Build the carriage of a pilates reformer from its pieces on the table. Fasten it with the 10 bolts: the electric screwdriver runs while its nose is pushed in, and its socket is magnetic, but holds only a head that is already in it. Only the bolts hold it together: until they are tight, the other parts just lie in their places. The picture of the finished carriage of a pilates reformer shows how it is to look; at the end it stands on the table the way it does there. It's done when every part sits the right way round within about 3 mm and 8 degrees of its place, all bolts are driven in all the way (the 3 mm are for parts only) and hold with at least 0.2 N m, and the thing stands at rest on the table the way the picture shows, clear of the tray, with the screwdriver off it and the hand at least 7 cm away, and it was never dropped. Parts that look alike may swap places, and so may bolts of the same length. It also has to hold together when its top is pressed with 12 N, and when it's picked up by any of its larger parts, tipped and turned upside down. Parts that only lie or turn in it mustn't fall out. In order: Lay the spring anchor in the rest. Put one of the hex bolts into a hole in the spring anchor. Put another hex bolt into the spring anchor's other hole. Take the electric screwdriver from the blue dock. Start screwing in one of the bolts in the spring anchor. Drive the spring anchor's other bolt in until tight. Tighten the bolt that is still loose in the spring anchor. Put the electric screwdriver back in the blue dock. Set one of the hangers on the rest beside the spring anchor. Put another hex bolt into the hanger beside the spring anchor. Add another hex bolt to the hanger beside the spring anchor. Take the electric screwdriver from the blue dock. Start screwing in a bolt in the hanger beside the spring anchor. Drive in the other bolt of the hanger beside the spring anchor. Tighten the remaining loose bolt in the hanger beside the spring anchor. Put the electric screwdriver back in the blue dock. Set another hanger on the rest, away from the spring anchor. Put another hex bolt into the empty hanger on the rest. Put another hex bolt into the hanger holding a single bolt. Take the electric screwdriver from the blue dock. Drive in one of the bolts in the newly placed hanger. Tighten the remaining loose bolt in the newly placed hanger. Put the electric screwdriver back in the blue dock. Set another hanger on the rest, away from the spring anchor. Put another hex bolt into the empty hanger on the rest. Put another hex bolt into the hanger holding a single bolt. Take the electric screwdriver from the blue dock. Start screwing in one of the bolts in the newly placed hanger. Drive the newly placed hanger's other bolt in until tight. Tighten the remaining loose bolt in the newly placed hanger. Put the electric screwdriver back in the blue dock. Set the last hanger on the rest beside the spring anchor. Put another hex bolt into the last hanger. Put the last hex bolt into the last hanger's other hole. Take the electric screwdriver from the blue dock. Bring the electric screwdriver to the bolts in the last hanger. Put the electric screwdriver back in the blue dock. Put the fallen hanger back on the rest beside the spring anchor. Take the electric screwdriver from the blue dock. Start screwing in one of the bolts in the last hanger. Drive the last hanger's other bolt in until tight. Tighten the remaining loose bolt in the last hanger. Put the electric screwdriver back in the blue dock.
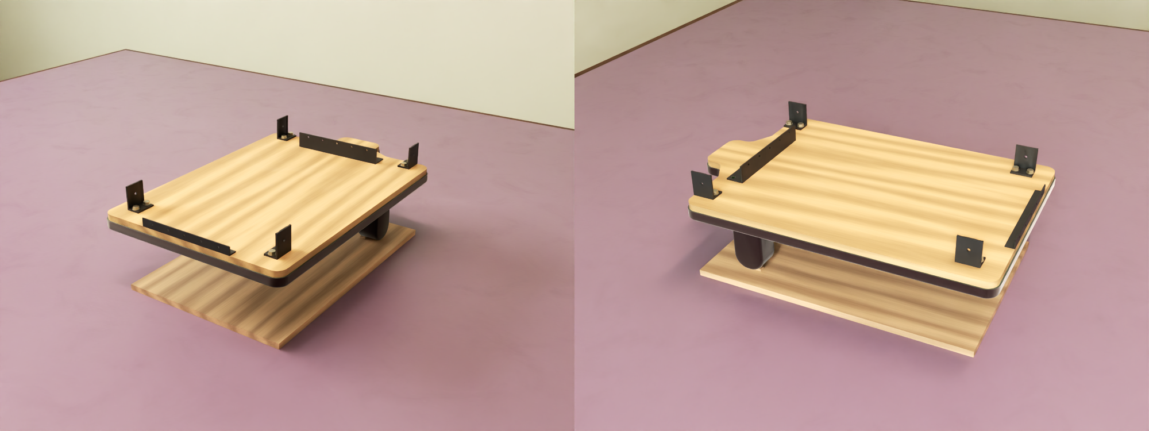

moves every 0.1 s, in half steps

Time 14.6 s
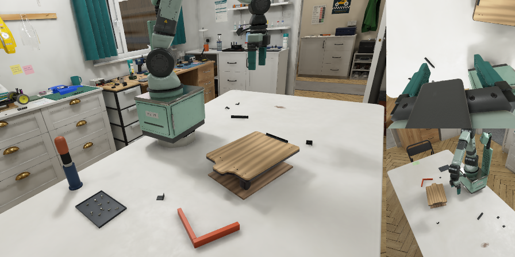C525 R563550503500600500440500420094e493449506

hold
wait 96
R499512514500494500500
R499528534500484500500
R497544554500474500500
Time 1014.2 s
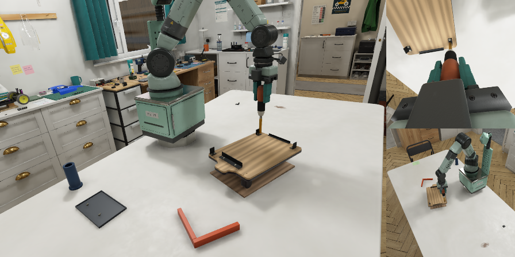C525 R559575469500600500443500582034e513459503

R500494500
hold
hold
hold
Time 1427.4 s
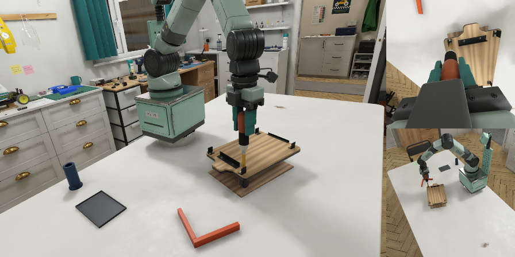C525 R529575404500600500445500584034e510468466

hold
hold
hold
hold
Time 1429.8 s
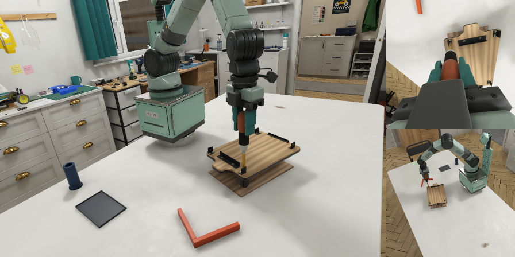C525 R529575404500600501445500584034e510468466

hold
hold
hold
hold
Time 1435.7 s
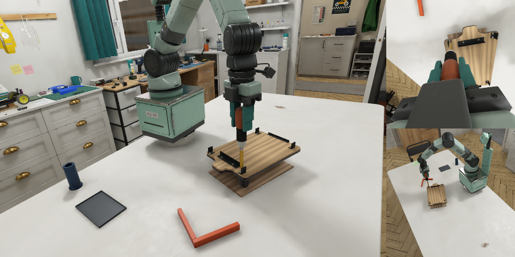C525 R526572403500600500445500583034e508466467

R478500494
hold
hold
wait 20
R502498500
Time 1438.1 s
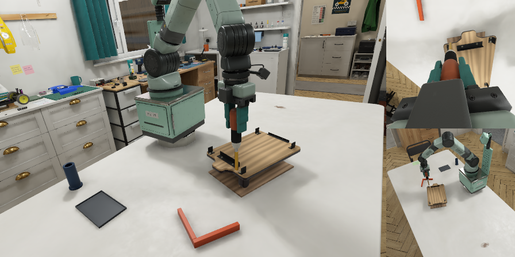C525 R523572403500600500445500584034e507465467

R508498501
R514498499
R514500499
R512504499
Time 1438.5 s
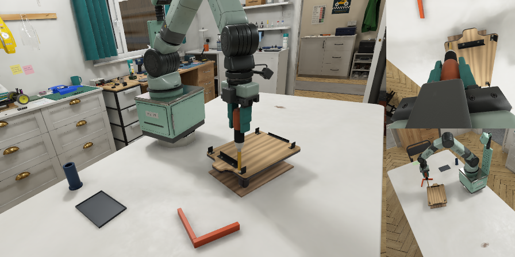C525 R526572402500600500445500584034e508466467

R506506499
R502504498
R500502500
R500502500
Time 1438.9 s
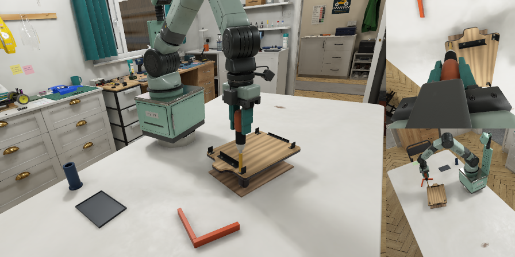C525 R526573402500600500445500584034e508467466

R500504500
R500506500
R500510500
R500510500
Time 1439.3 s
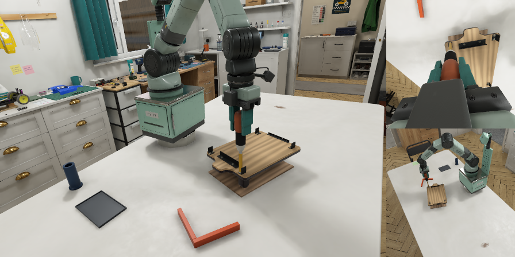C525 R526574402500600500445500584034e509467466

R500508500
hold
R500502500
R500498500
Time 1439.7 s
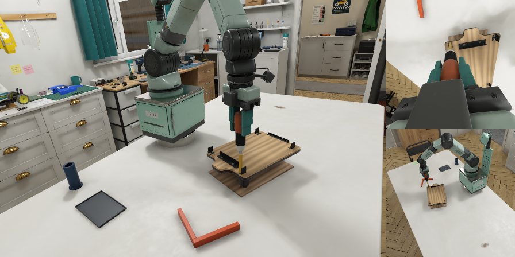C525 R526574402500600500445500584034e509467465

R500498502
hold
R500498500
hold
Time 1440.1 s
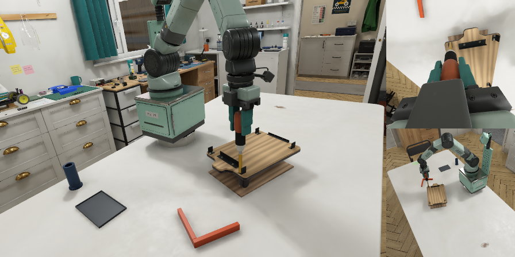C525 R526574402500600500445500584034e509467466

hold
hold
hold
hold
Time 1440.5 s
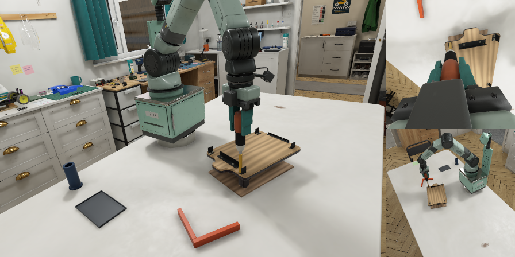C525 R526574402500600500445500584034e509467466

hold
R500500500
R500508500
R500514500
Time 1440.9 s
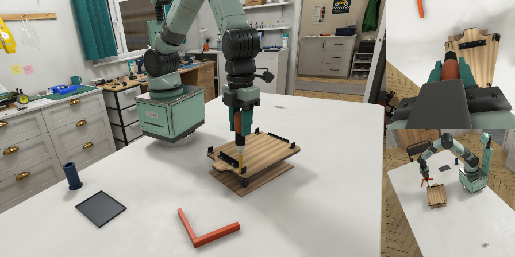C525 R526575402500600500445500584034e509467465

hold
hold
hold
hold
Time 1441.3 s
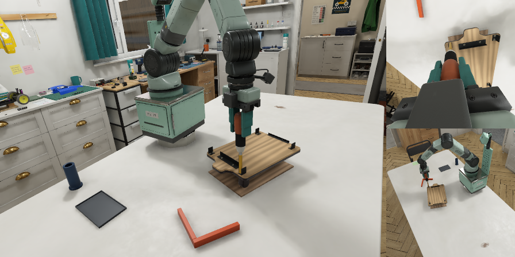C525 R526575402500600500445500584034e509468465

R500506500
R500504500
R500496500
R500492500
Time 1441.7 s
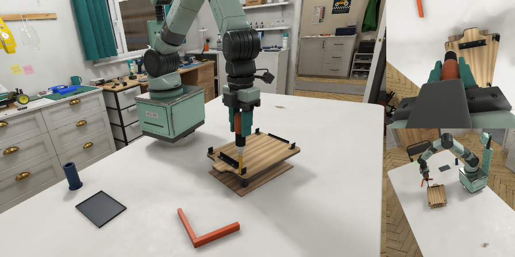C525 R526575402500600500445500584034e509467465

R500492500
hold
hold
hold
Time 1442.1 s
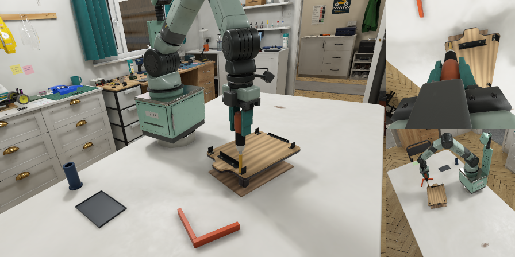C525 R526574402500600500445500584034e509467466

hold
hold
hold
hold
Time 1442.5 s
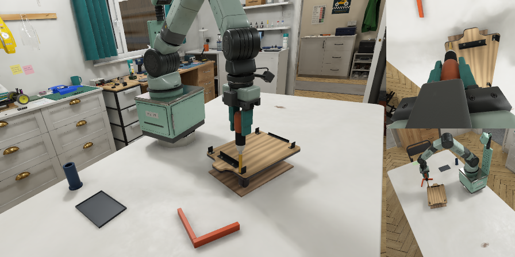C525 R526574402500600500445500584034e509467466

hold
hold
hold
hold
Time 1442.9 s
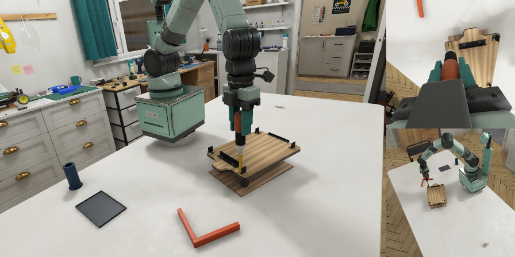C525 R526574402500600500445500584034e509467466

hold
R500498498498500500500
hold
hold
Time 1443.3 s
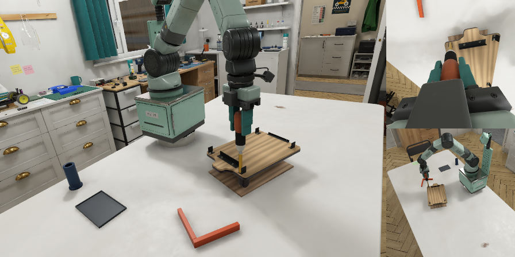C525 R526574402500600500445500584034e509467466

hold
hold
hold
hold
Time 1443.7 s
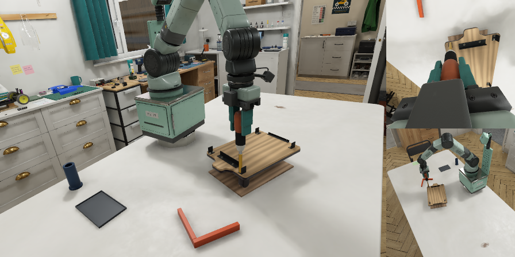C525 R526574402500600500445500584034e509467465

hold
R500504500
R500512502
R500514502
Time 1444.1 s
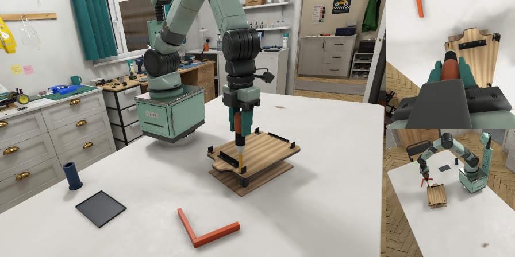C525 R526575402500600500445500584034e509467465

R500512500
hold
R500508500
hold
